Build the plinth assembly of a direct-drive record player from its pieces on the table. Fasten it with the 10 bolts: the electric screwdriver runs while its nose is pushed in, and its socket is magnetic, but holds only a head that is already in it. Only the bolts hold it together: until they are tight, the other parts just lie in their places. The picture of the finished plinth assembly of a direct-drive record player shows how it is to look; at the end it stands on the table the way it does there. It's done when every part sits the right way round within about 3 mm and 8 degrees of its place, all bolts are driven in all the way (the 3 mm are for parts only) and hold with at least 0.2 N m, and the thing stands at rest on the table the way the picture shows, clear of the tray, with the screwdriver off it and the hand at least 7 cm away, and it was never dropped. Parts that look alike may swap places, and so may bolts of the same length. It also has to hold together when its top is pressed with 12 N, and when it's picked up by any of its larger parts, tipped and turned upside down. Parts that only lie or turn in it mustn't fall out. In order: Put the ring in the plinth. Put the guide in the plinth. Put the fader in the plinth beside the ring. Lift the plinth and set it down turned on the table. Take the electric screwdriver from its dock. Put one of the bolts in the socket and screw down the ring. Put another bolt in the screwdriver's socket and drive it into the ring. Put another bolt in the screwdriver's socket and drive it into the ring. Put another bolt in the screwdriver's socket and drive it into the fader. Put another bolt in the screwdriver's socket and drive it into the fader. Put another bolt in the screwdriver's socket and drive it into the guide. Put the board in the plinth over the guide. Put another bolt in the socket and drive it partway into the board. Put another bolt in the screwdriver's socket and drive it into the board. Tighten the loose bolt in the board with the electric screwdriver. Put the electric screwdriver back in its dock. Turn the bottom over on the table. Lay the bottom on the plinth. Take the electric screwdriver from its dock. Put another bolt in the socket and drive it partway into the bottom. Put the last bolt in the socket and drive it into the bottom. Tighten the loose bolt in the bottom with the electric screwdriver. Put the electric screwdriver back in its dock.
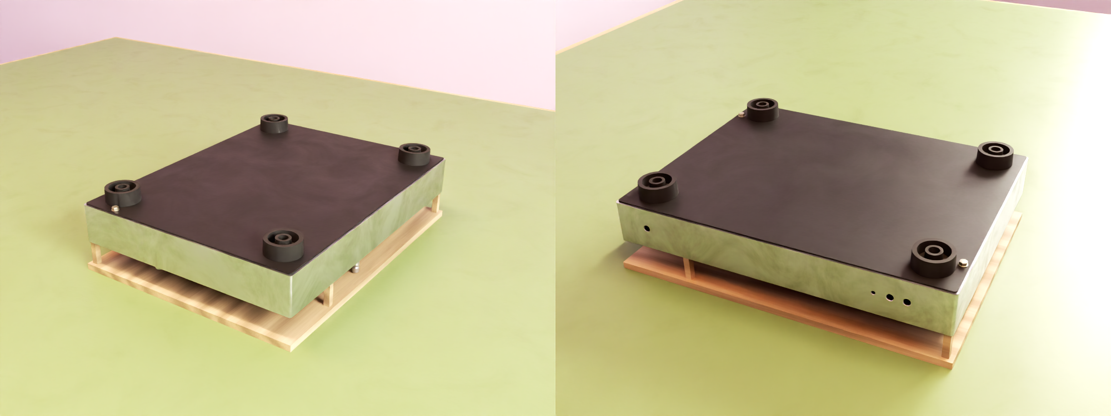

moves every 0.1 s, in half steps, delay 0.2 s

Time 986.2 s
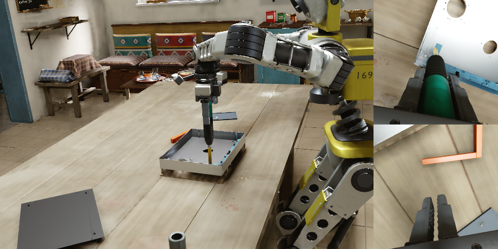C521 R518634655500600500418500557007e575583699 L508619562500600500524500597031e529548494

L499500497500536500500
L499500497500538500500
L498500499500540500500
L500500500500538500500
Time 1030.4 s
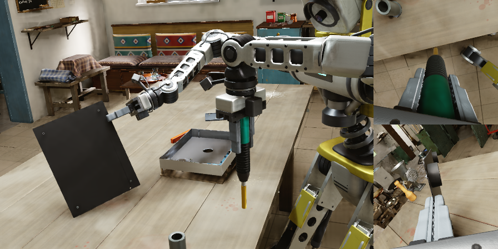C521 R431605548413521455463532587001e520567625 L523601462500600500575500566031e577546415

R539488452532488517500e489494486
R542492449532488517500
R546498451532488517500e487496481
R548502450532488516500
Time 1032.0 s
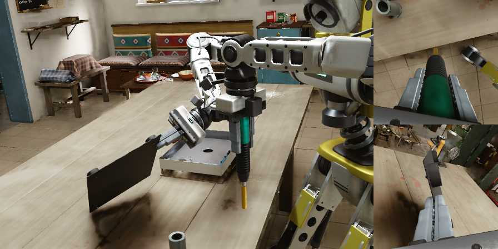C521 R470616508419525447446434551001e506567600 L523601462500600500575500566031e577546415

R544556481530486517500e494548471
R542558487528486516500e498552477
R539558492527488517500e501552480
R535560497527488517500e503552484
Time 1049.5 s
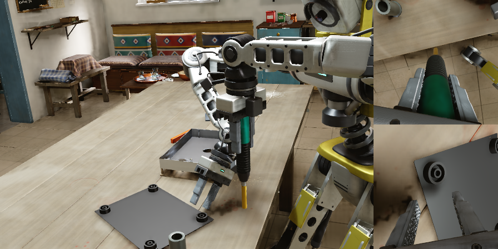C521 R496662506451579462438438452046e502575581 L523601462500600500575500566031e577546415

R505460507501508494500 L449500482
R512458517502516487500 L432500476
R519464525504524482500 L424502474
R524470529506528478500 L419502474
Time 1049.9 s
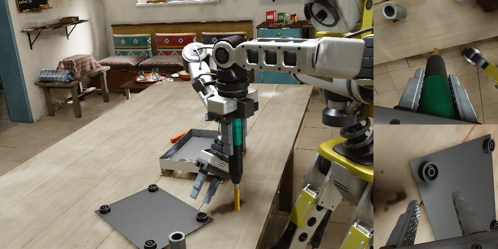C521 R496657507452580464436440453046e502571582 L516601460500600500575500566031e574547416

R523474531507530477500 L417500474
R523474531505530476500 L416500473
R523476531505530476500 L420502477
R524474529505528476500 L427504481
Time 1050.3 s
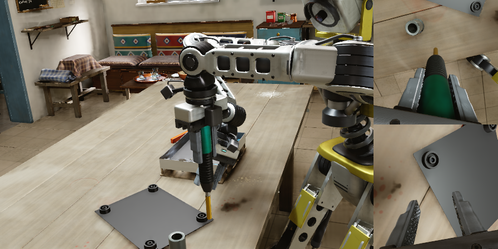C521 R502649514460589477417454468046e503563585 L497602453500600500575500566031e561551426

R525472530507528477500 L449510486
R525474530507530477500 L472518493
R526474528507530477500 L488518497
R525476530505530476500 L496512500
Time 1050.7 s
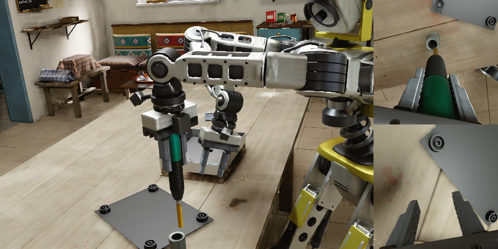C521 R507643520473595488405471486046e505558590 L483604450500600500575500566031e553555434

R524474529505530476500 L499506502
R525474527507528477500
R520478523505524480500
R515484519503520484500
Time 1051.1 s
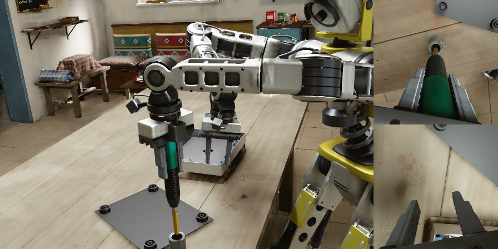C521 R513637526489599496401489508046e506556595 L482607450500600500575500566031e553556435

R511488514503514488500
R507494508503508495500
R503498504
hold
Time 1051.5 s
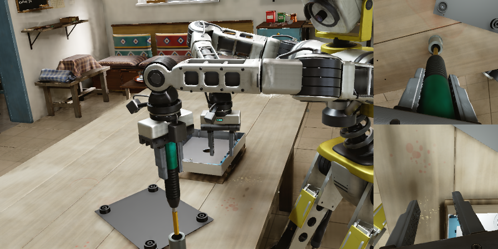C521 R516634530499600500402499520046e507556598 L482607450500600500575500566031e553556435

hold
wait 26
L500504500
L499520502
L499538502
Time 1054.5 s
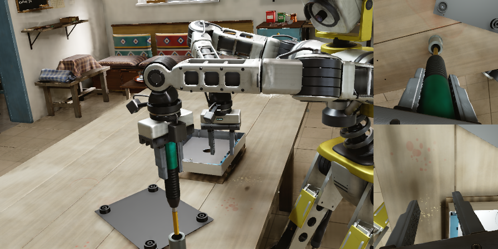C521 R516634530499600500402499521046e507556598 L482607450500600500575500566031e553556435

L499550502e497516496
L500556500
L499558502
L500554500
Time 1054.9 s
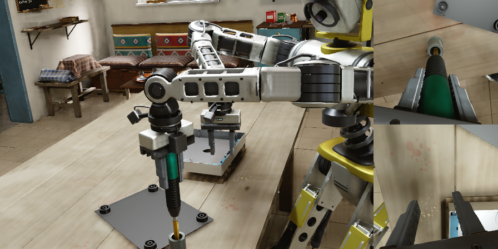C521 R516634530499600500402499521046e507556598 L482615450500600500575500566031e553559434

L498540499
L500528500
L502518501
L501510498
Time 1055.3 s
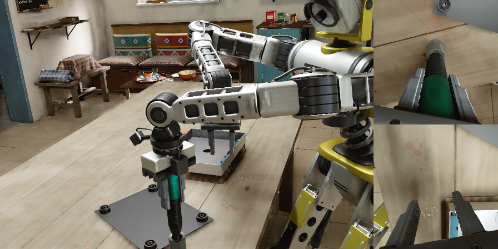C521 R516634530499600500402499521046e507556598 L482627450500600500575500566031e552565433

L500502500
hold
L499498502
hold
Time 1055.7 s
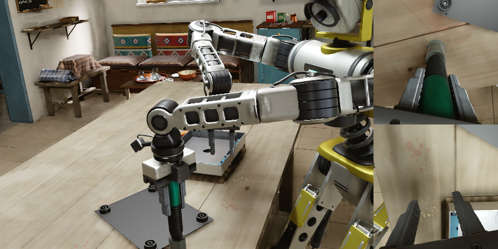C521 R516634530499600500402499521046e507556598 L482629450500600500575500566031e552565433

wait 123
L499500502502500501523
hold
hold
hold
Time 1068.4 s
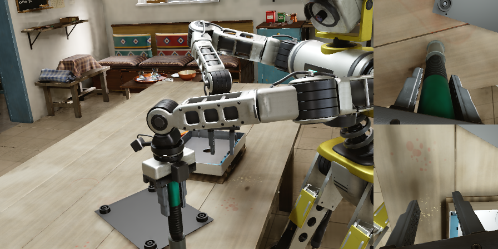C521 R516634530499600500402499521046e507556598 L482629450500600500575500566054e551565433

hold
hold
R500500500500502500500
R496500509500508500500 L501486498
R488500521500518500500 L501468498
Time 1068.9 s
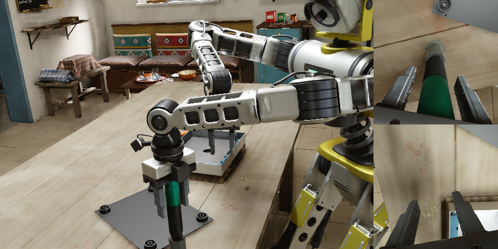C521 R516634530499600500402499521046e507556598 L482629450500600500575500566054e552565433

R482500533500528500500 L502446501
R477500542500534500500 L502430501
R477500544500536500500 L498422504
R475500543500538500500e520502545 L493424510
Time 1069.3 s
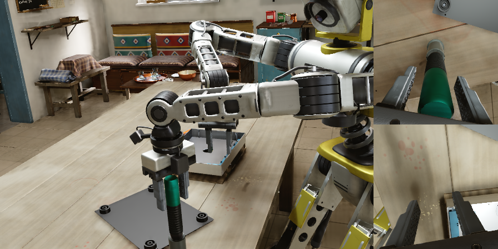C521 R513634535500600500407499536046e510557606 L482621450500600500575500566054e553560433

R474500541500538500500 L475454533
R473502538500538500500 L458492560
R472506535500538500500 L453524575498502499500
R471506528500538500500 L456538577
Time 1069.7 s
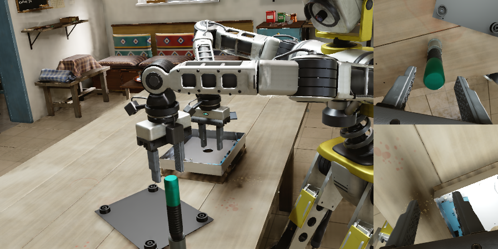C521 R508634545500600500421500561046e514559615 L479608455499600501575500566054e548558443

R471506524500538500500 L471548575500502500500
R470506521500538500500 L488558572
R471508519500538500500e505500507 L503564568500502500500
R470508517502538501500 L513566566
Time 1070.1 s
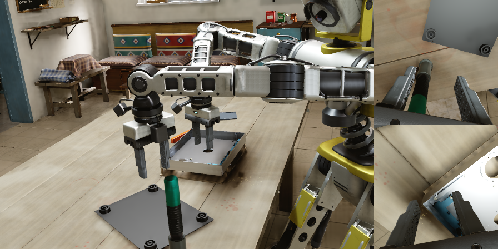C521 R502635550500600500439500579046e516560618 L471615470500600500576500565054e542563458

R469508514502538501500 L524568560499502502500
R468510511500538500500 L534570554499502502494
R469512509500538500500 L545570544
R468512507500538500500 L555568538502502501500e507508468
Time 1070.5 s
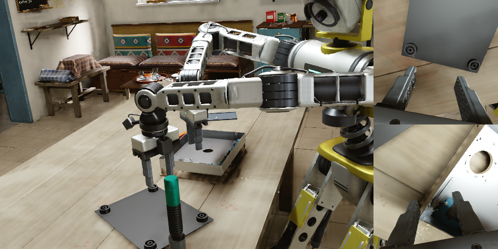C521 R494637554500600500468500595046e517561620 L475632485500600499577500564054e541570458

R467512504500538500500e494500490 L562564532
R468512502500538500500 L567560528501502498500
R465512499499536502500 L562554523
R466518497500536500505 L553552519
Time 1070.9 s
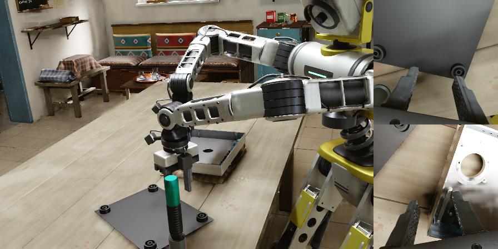C521 R487640556501600500496500600046e515562618 L487646493499600500578501563048e543571451

R465516494500538500500 L532538511
R464518492500538500500 L514524502
R462518486501538503497 L503512499
R462518482502538501500e482502464
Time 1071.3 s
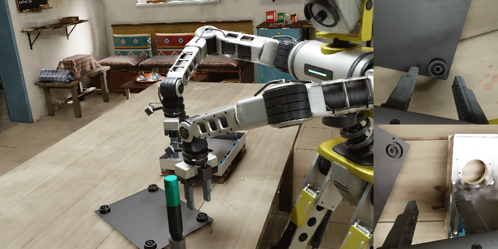C521 R481643555501600500521500598051e513563615 L496655496500600500578500563048e543573449

R460520476500538500500
R459524474500538500500
R459526474499538502500
R458526473499538502500
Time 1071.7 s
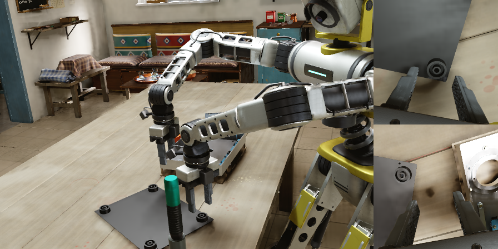C521 R471648551501600500551499586048e508566605 L497657496500600500578500563048e544574449

R458524471499536502500
R462524473500534500500
R475522483500522500500e491512464
R489520495500510500500
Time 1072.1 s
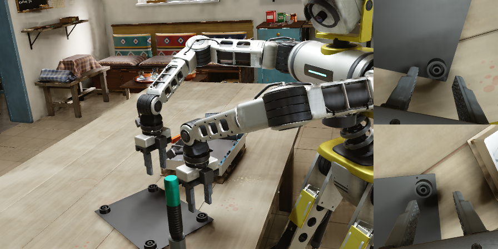C521 R462653545500600500573500568048e504571595 L497657496500600500578500563048e543574449

R497512501
hold
hold
hold
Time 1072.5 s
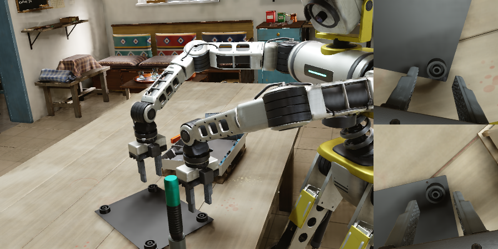C521 R460657543501600500578499562048e503572592 L497657496500600500578500563048e543574449

R500500500
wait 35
R500510500 L502510501
R501526498 L503526499
R499536497 L503536499
R498536499 L503538499
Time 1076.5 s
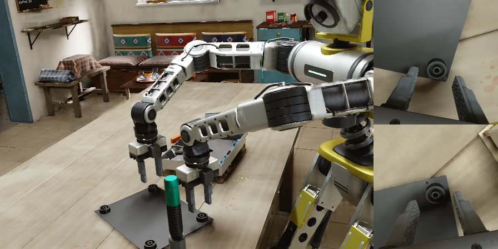C521 R460658543500600500578500562048e503572592 L497658496500600500578500563048e543574449

R500528500 L503530499
R500516500 L502516501
R498508499 L499506502
R499506497 L500506500
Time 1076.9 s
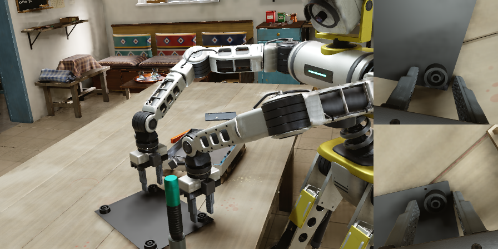C521 R460665543501600500578499562048e503577590 L498665496500600500578500563048e543579450

hold
L500502500
R499500502500500500460 L499500502500500500460
R499500502500500500460 L499500502500500500460
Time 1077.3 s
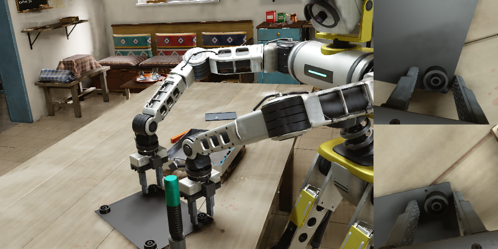C521 R460666543501600500578500562048e503577590 L498666496500600500578500563048e543580450

R502500501500500500460 L500500500500500500460
L500500500500500500490
R500500500 L500500500500500500490
L500500500500500500490
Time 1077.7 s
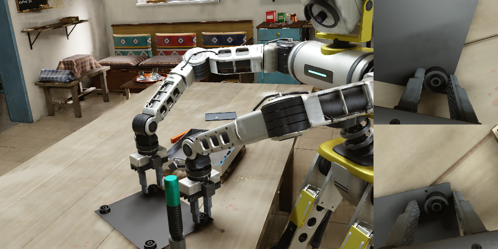C521 R460666543500600500578500562048e503577590 L497667496500600500578500563031e543580451

R500500500500500500461
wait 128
R500494500 L500494500
R500480500 L500478500499500502500
R500462500499500502500 L497460501
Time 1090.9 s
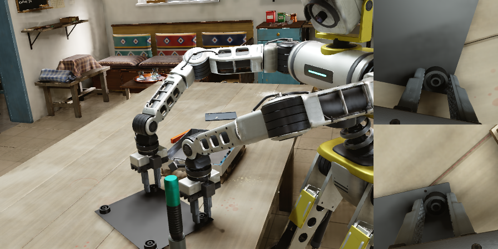C521 R460666543500600500578500562031e503577590 L497666496500600500578500563032e543580451

R498444499497500505500e503464517 L498444499498500504500
R499436497496500505500 L498436499498500504500
R498432499 L500432500497500505500
R500434500496500503500 L502432501
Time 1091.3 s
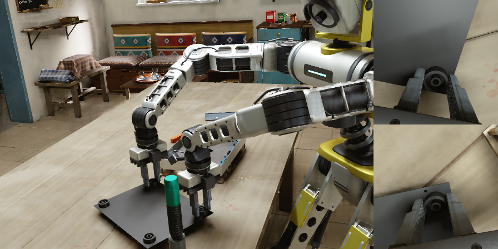C521 R460657543500600500578500562031e503571593 L497658496500600500578500563032e544572449

R498430499e508464515 L500430500
R500434500498500504500 L500436500496500503500
R500444500498500504500 L500446500
R499456502 L498456499
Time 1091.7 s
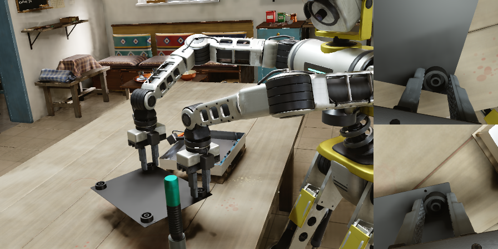C521 R460643543499600499578502563031e505564596 L498643496498600499578502563032e545565447

R500474500496500503500 L498472499
R500484500 L499484497499500502500
hold
L500496500
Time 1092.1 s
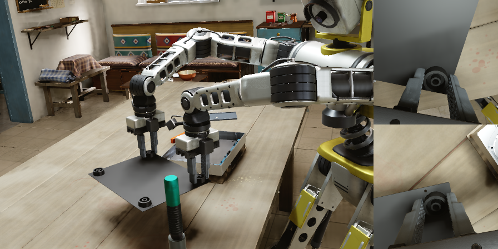C521 R460636543498600498578503562031e506562598 L497636496498600497578503562032e546561447

R498498499 L500496500499500502500
hold
hold
hold
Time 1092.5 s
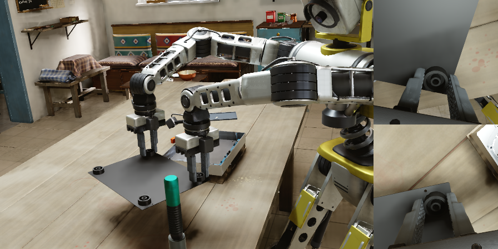C521 R460635543498600497578503562031e506562598 L497635496498600498578503562032e546561446

hold
R500498500
L500498500
hold
R499498502 L499498502 B494500497
R500498509498502504500 L497498505498502504500 B482500491
R505496522498504504500 L499496515498504504500 B469500483
R508492530498504504500 L499494524498506504500 B459501477
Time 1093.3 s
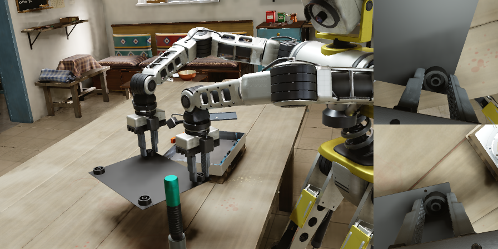C521 R461636544498600498579503562031e507562599 L498636497498600498579503562032e546561447

R505494531499504502500 L498494523499506502500 B450501473
R504496524499504502500e506494514 L496496518 B442502469
R506496520499504502500 L498496517499504502500 B437502466
R505496518 L500496513 B436502465
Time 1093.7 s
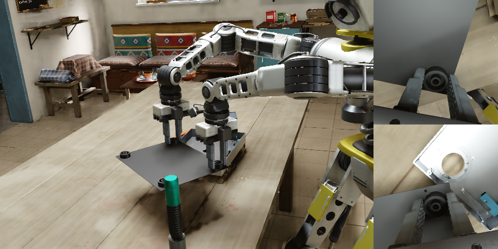C521 R485635570497600498586504552031e538561619 L517635519497600498586503551032e560562464

R502496510499502502500 L498498508499502502500 B437502466
B439502467
R500498496 L500498496 B444502469
R498498490499498502500 L502496492499498502500 B452501474
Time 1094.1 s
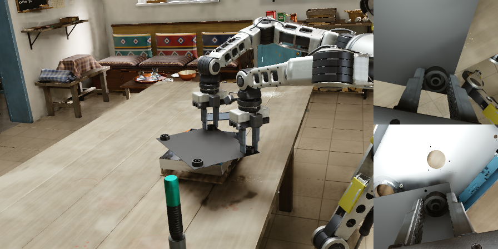C521 R518635593497600498591504541031e576561636 L543635538497600498591504541032e580563479

R493498483499496502500 L500498487 B462501479
R488498479499496502500 L498500481499496502500 B473501485
R488498474499494502500 L498498477499496502500 B486500492
R488498474 L498498477499496502500 B497500495
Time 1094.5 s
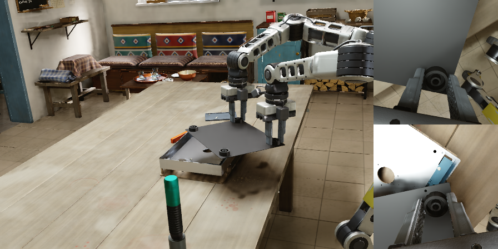C521 R537635601496600498593504536031e595561641 L559635546497600498593504536032e592562484

R490500484 B505500488
R501500507 L497500505499502502500 B510500475
R513498533499506502500 L500498527499508502500 B514499461
R521498548499510502500 L502496541499510502500 B518499449
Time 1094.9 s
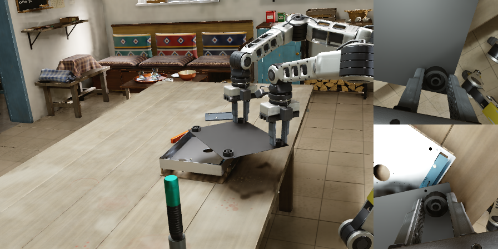C521 R538635602497600498593504536031e598561640 L560635546496600499593504536032e593562483

R525498550499510502500e530494534 L506496543499510502500 B521499440
R527498542499510502500 L507498537498510504500 B524498433
R525498532501508503500 L508498530498508504500 B526498428
R519498525500506500500 L507500523499506502500 B526498426
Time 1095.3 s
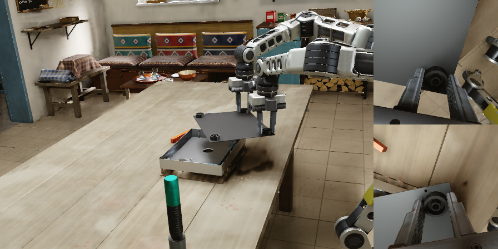C521 R549635636496600499599504510031e617561660 L555635576496600499599504510032e574563509

R512496512 L504498511 B526498427
R504496502 L502496501501502503500 B525498431
R494498495 L496496494500500504500 B522499437
R484498488502496501500 L492498485501496503500 B519499446
